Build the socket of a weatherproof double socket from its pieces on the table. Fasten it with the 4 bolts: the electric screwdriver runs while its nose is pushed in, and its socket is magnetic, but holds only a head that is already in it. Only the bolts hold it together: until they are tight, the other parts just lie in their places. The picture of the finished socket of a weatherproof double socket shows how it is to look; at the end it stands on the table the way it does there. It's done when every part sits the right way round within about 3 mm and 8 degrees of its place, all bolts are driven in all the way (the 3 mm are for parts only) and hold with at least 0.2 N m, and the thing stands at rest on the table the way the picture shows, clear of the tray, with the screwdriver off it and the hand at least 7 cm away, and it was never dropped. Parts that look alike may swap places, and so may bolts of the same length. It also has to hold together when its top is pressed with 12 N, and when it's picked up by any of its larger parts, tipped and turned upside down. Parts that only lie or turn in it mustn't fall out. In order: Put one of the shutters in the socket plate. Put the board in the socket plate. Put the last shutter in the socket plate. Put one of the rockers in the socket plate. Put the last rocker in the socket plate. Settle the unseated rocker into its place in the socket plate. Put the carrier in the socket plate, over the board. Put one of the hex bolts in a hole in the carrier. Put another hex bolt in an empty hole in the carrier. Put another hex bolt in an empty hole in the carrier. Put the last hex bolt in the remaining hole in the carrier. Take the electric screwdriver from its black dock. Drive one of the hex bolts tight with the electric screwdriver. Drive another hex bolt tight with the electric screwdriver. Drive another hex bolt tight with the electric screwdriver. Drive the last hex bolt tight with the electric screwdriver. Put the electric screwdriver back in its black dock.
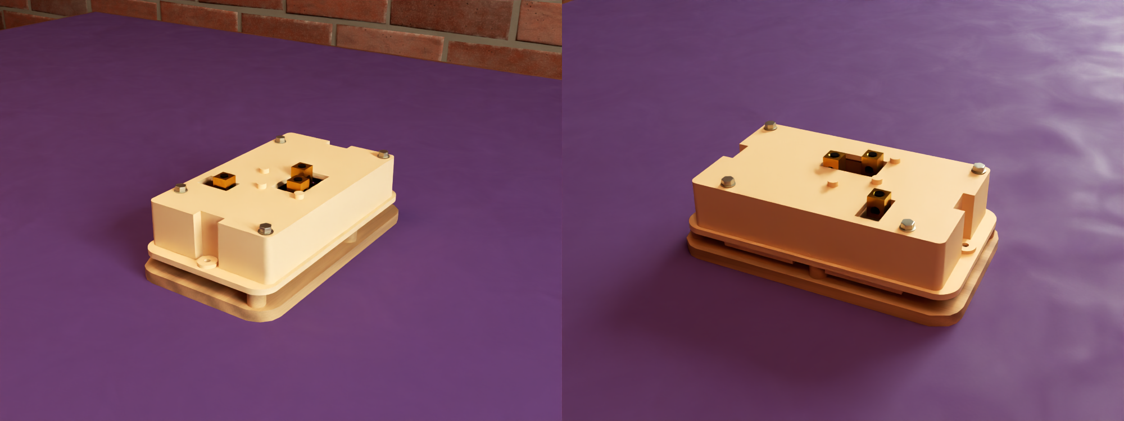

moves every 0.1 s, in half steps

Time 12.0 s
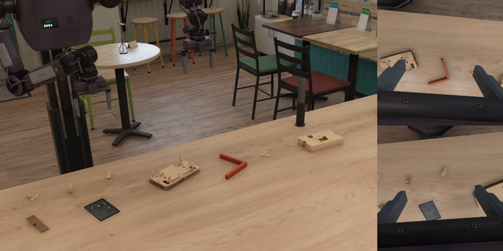C524 R399656649500600500591500541110e321633683 L501635698500600500591500542110e477539763

R497498501 L496498503
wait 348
R497500501
R497506501 L496504503
R496516503e503516499 L496514503e501520498
R496528503e504532497 L496528503
R497538501e505544498 L496538503e501544498
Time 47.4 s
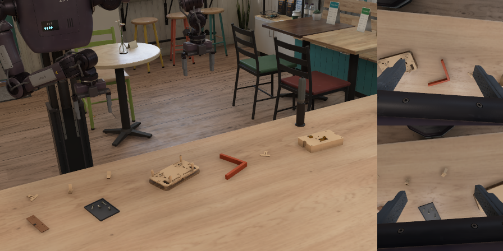C524 R399660649500600500591500541110e321637683 L501639698500600500591500542110e477543763

R498546499e505550498 L497544501e501550498
R497556501e504558497 L497554501e501560498
R497562501e504568497 L496560503e501566498
R497564501e506578497 L496564503e498570499
R497566501e509588496 L496566503e496572498
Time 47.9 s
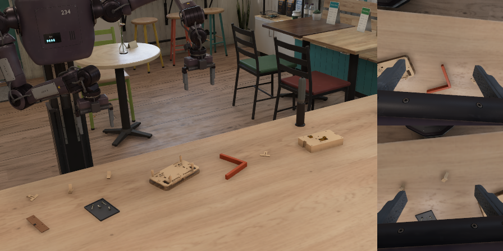C524 R399676649500600500591500541110e320649684 L501655698500600500591500542110e478559763

R496566503e512598495 L496566503e495574497
R496564503e514604494 L497562501e490570497
R497560501e517610493 L496556503e488566496
R496552500e518610492 L496550503e488558498
R495542502e519608490 L496542503e486550497
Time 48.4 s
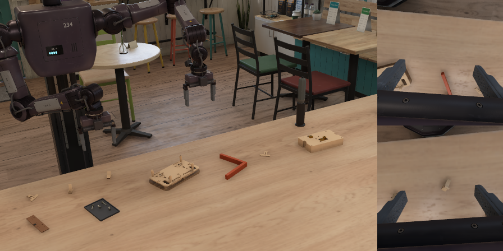C524 R399693649500600500591500541110e319662684 L501673698500600500591500541110e479576763

R497532501e521598491 L496530503e486540497
R497520501e521586491 L497518501e486528497
R497508501e521568491 L496508503e488516496
Re517548493
hold
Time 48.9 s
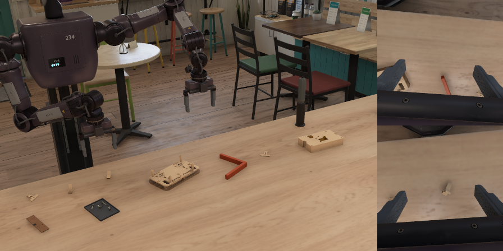C524 R399699649500600500591500541110e321674683 L501678698500600500591500541110e477582763

hold
hold
hold
hold
hold
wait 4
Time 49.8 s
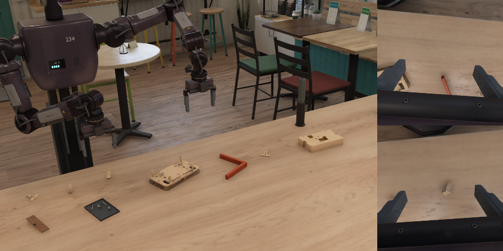C524 R399699649500600500591500541110e321675683 L501678698500600500591500542110e477582763

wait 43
L499496502
L502494505499500497500
L503494506
L503492506497500496500
L504492509497498496500e495502509
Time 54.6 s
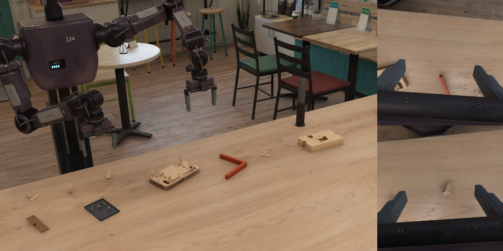C524 R399699649500600500591500541110e321675683 L502677699501600499591499542110e476581764

L509488509497498496500e495508513
L510488512498500495500e495506513
L510488512497500494500e494504515
L510490512497498494500e493506517
L511490513497498494500e493508517
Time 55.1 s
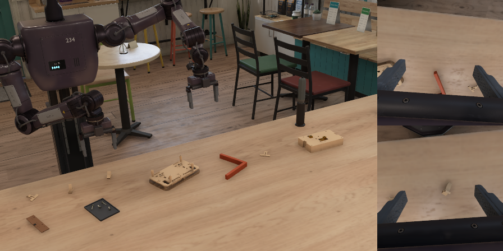C524 R399699649500600500591500541110e321676683 L505675701506600497590496543110e474581768

L510490515496498495500e494510520
L509490514496498495500e493512521
L507492513495498493500e493514521
L506492514494498494500e492516523
L505494512494498494500e490518522
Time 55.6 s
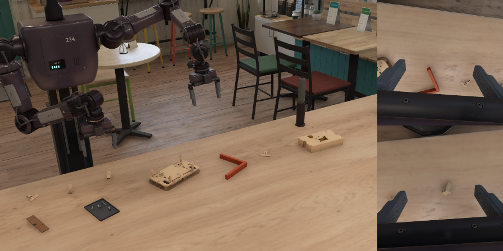C524 R399698649500600500591500541110e321675683 L509672705511599492589494545110e471584775

L502498510495498497500e491522520
L501498507495498497500e492524519
L500498504493498496500e494524520
L496502503493500496500e494526520
L496504500492500498500e494526515
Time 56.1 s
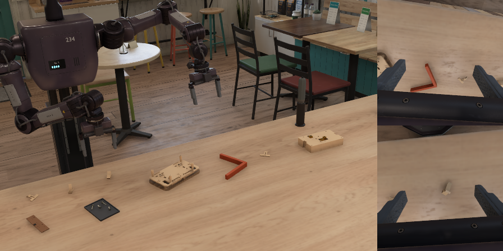C524 R399698649500600500591500541110e321675683 L509673706515598486588494546110e469589781

L492506498494500499500e492530514
Re504504497 L492504494492500498500e493530512
L490506490492502498500e496530512
L489504487491502500500e498526508
Re503502499 L486508488493502501500e498530504
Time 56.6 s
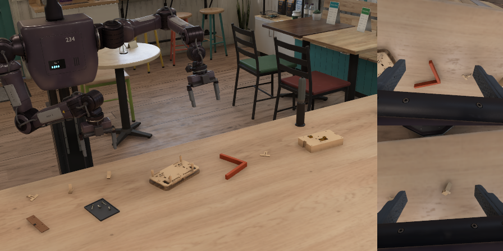C524 R399698649500600500591500541110e321675683 L507675704515597479589496546110e467597785

L487506486494502499500e499528502
L486504484494504499500e499528502
Re501496498 L487502482494504499500e500524500
L486504484496502500500e501522498
L488502484496502500500e502518496
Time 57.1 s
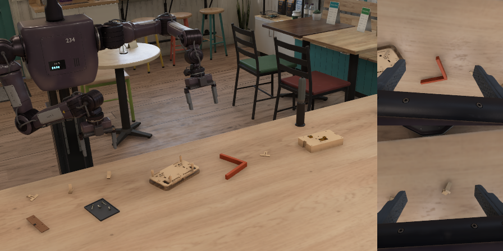C524 R399698649500600500591500541110e321676683 L505677699515595473590498544110e466604786

L487504486495504502500
L490500485496504500500e501514498
L490500490496502500500
L493498492
L493498496e502508496
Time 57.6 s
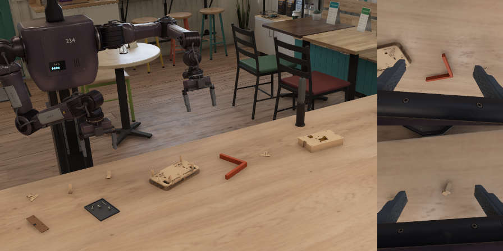C524 R399699649500600500591500541110e322676683 L503678696514594469591500542110e466608786

L495498497
L498498499
hold
hold
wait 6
R497498501498496499460
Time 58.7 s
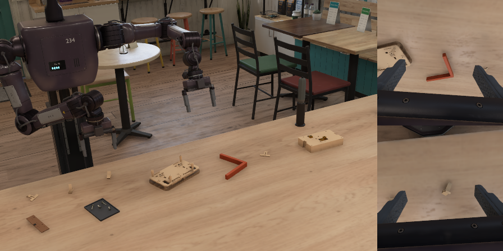C524 R399699649500600500591500541110e322676683 L502678695514594469591500542110e466609785

R497498501495488497460
R498498499491476495460 L496498503500502500500
R499500497485464494500
R500500496480456496500
R500498496477452497460 L496496500
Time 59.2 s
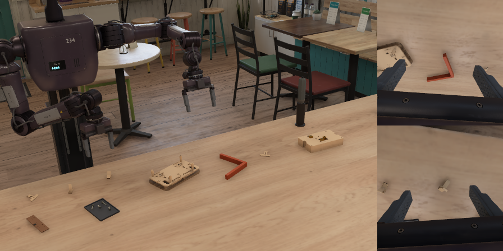C524 R399699648505599489577503564086e317677682 L502678696513594469591501541110e466609785

R500498496477450497460e475498491
R500498496478452499460e481498497
R499498497478456502460
R499498497481464501460e487498486 L496498503
R499498497486474501471
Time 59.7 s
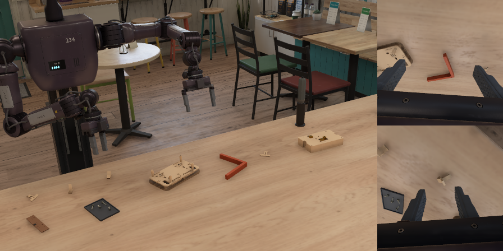C524 R400698647513595472543520588039e310676679 L502677696513594469591501541110e466608785

R498498499492484502500 L497498501499500497500
R498498499495490502500
hold
hold
hold
R497500501
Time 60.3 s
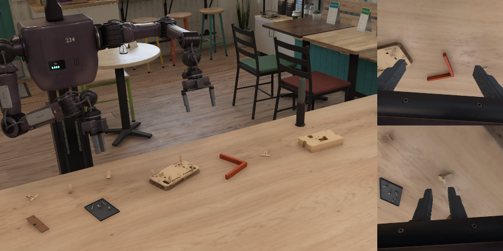C524 R400698647514594469535524590024e309676677 L502678696514594469591500541110e466608786

hold
hold
R497494501 L497492501
R497484501e504486502 L497482501e501492498
R497472501e503472499 L497472501e501476498
R499462502e501460498 L496462503e501460498
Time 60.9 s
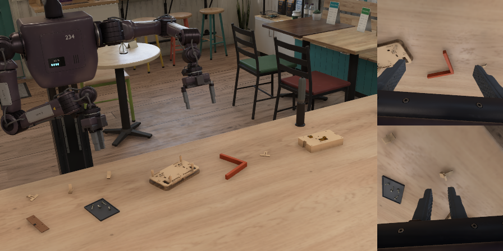C524 R400694647514594469535524590024e310673677 L502673696514594469591500541110e466606786

R497454501e501452498 L496454503e501452498
R497444501e501442498 L497444501e502444496
R497438501e501434498 L497436501e502436496
R497434501e502424501 L497432501e502432496
R497430501e501414503 L497430501e502430496
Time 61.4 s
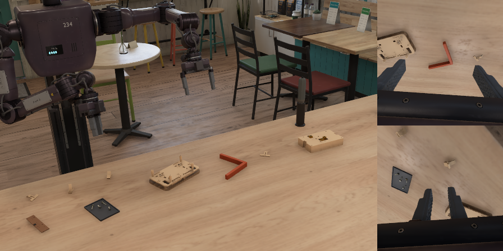C524 R400678647515594469536524590024e310660676 L502656696514594469591500541110e466590786

R497430501e501404507 L496430500e502430496
R497430501e504396514 L496430500e500432496
R496432500e505390521 L497434501e500436496
R495436502e506388526 L499442502e500442496
R496444503e507388533 L497450501e500450496
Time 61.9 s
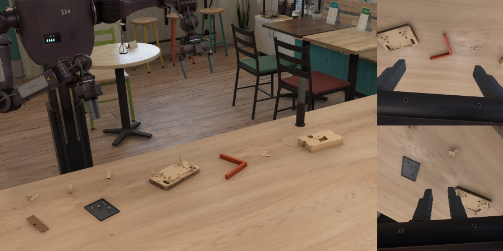C524 R400660646518592466537526589024e308647672 L502639696514594469591500541110e466572786

R496454503e510394537 L497456501e500458496
R496464503e512404538 L497468501e500470496
R495476504e505420537 L499480502
R495488504e503438533 Le499492497
Re503456529
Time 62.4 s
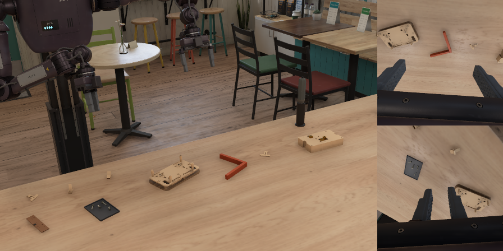C524 R400654646514594468536525590024e309635675 L502633695514594469591500541110e466564786

Le500506496
R496500503
hold
hold
hold
hold
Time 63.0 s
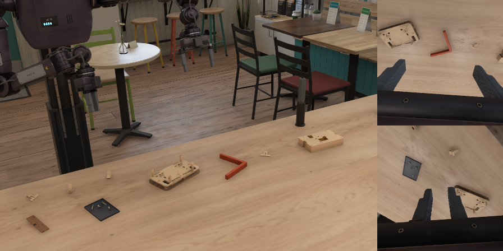C524 R400654647514594469535524590024e309632677 L502633696514594469591500541110e466565786

hold
hold
R494500499
R483510493502500501500
R469522486504500502500
R451536476506500501500
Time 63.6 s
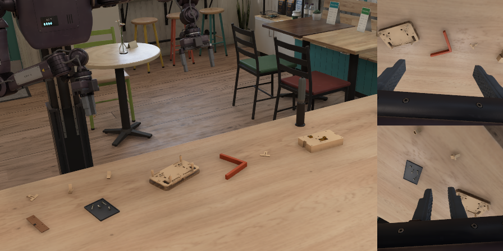C524 R396658644513595471535523591024e306632678 L502634696514594469591500541110e466565786

R440546468508500502500
R435552465509500505500
R430554465509500505500
R428554464510500503500
R427556463509500505500
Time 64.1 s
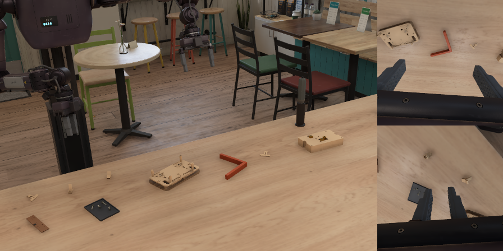C524 R377673634510597480534515593024e297632689 L502633696514594469591500541110e466565786

R428556464509500505500
R429556462509500505500
R428556464509500505500
R427554463509500505500
R428554464510500503500
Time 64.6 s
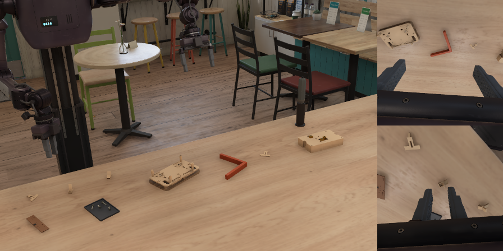C524 R358689624506599489534508594024e296632695 L502633696514594469591500541110e466565786

R428554464511500506500
R428554464511502506500
R431554463509502505500
R435554465507500504500
R440554468507500504500
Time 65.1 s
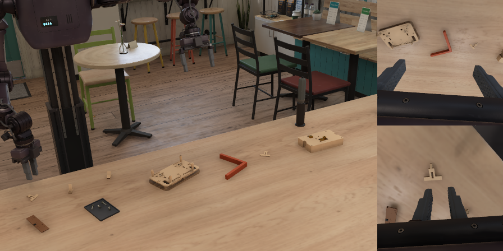C524 R340705614501600499534501594024e298633690 L502633695514594469591500541110e466565786

R458552480505500503500
R478546490
R490534497
R496522500
hold
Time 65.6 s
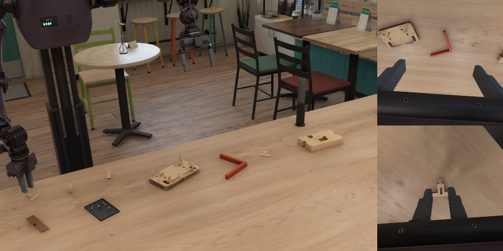C524 R336715611500600500534499594024e295632684 L502633696514594469591500541110e466565786

R497502501
hold
hold
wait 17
R501506503
R503518504
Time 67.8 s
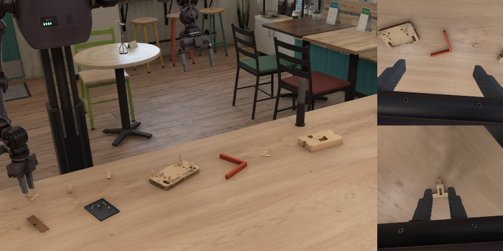C524 R336716612501600500534500594024e295632684 L502633696514594469591500541110e466565786

R501524503
R500520500
R498516499
R497514501
R499514502
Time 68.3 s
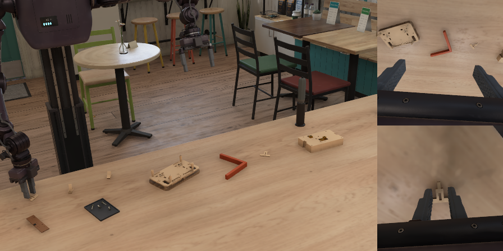C524 R336722612500600500534500594024e294632681 L502633696514594469591500541110e466565786

R499512502
R497508501
hold
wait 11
R497500501500500500497
hold
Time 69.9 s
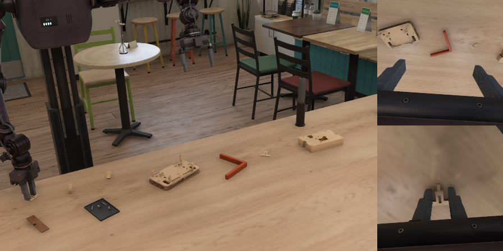C524 R336723612500600500534500594024e294631680 L502633696514594469591500541110e466565786

hold
hold
R497498501500500500497
hold
R499500502500500500497
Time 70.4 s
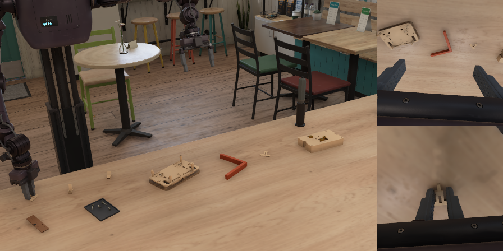C524 R336723612500600500534500594015e294631680 L502633696514594469591500541110e466565786

hold
R498500499500500500497
hold
R497498501500500500497
hold
R499500502
hold
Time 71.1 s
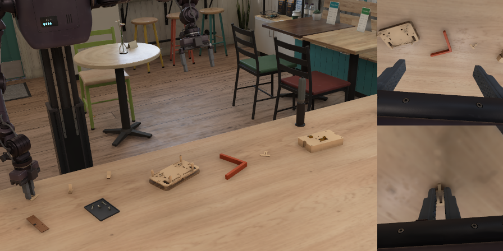C524 R336723612500600500534500594012e295631680 L502633696514594469591500541110e466565786

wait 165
R497498501
R497494501
R497486501
R497478501
R498472499
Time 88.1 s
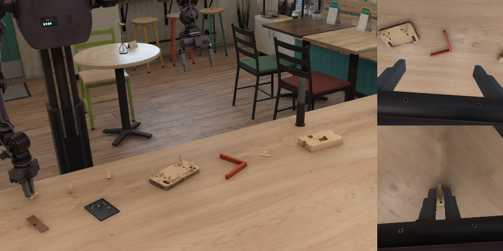C524 R336721612500600500534500594012e294632681 L502633696514594469591500541110e466565786

R497468501
R497464501
R499462502
R499462502
R497462501
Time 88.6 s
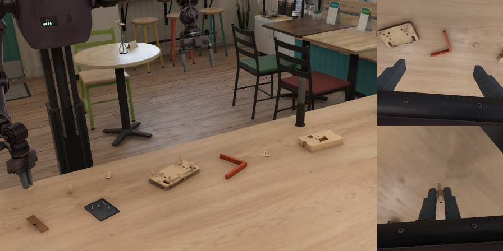C524 R336711612500600500534500594012e296632685 L502633696514594469591500541110e466565786

R497464501
R497468501
R499474502
R497482501
R499490502
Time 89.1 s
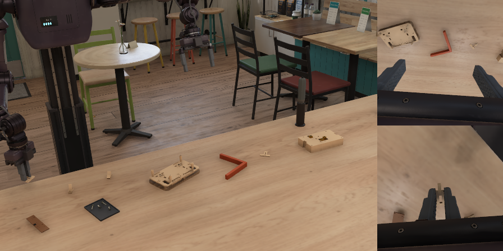C524 R336703612500600500534500594012e300633689 L502633696514594469591500541110e466565786

hold
hold
hold
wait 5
R501498498
R506498497501502498500
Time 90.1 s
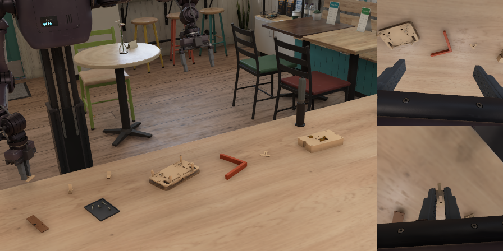C524 R337702611500600501534500594012e300633688 L502633696514594469591500541110e466565786

R516500495
R528500490502504496500
R538498488503506495500e523500469
R548496487504506493500
R556496484506508494500
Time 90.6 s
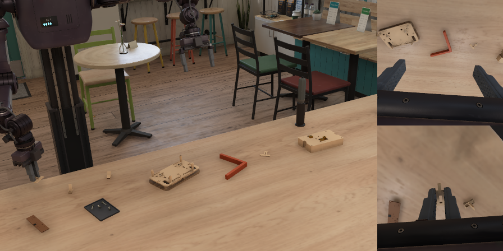C524 R347702608504600504538495592012e306633683 L502633696514594469591500541110e466565786

R568494484506510492500e540494455
R577492482506510489500e538490446
R584488483508512486500e542484443
R590486484510516485500e541480440
R598482486509518482500e538474437
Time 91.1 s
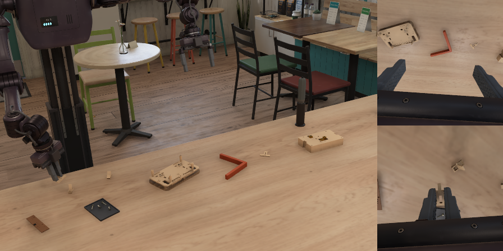C524 R371700603516598510549483586012e317630669 L502633695514594469591500541110e466565786

R603478489511520479500e531470433
R606476493511522474500e522468433
R601474497511522472500e514468440
R589474502511522472500e506472451
R579474506511522472500e497478462
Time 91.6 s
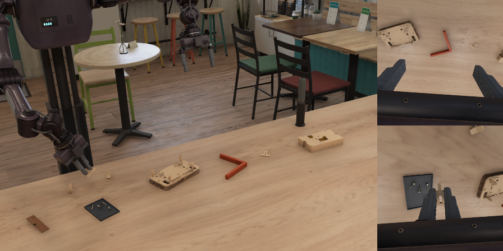C524 R399693602541590514558462572012e322622653 L502633695514594469591500541110e465565786

R572474509510522469500e490486472
R567474511506520467500e482490479
R561474512505520464500e475494487
R555474516506518463500e469498490
R549474519505516462500e462502491
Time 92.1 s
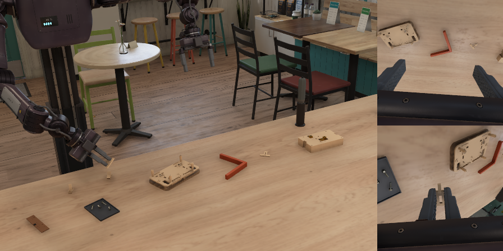C524 R417687605569572510555439557012e316620648 L502633696514594469591500541110e465565786

R541474522504514459500e458500494
R530474525503510456500e456498493
R517476527502504458500e459496492
R505476530502500458500e463494489
R494478528503496461500e469488486
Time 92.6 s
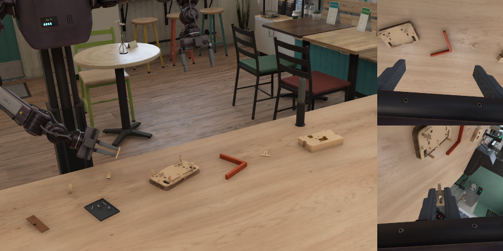C524 R423680612591541508531421552012e304619646 L502633696514594469591500541110e465565786

R482480529503490465500e477486483
R472482526503486470500e483486484
R467486523503486472500e489484483
R462486520504484475500
R458488519504482480500e498486483
